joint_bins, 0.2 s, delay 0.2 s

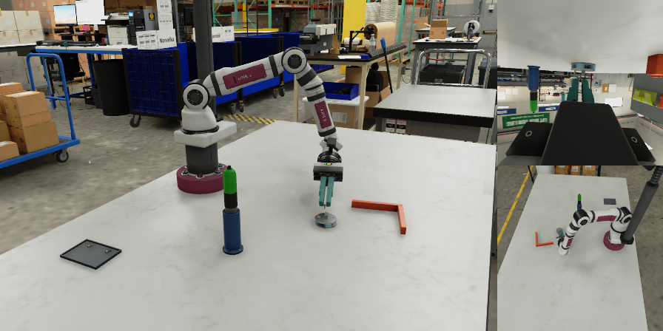R joints -28 66 96 -99 89 -43, 423 -31 45, 27 -90 -34, 96 28 3, 6. Camera 748 -943 504, -49 80 -35, 86 51 -3

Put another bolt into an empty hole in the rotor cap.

129 128 129 127 127 129 0
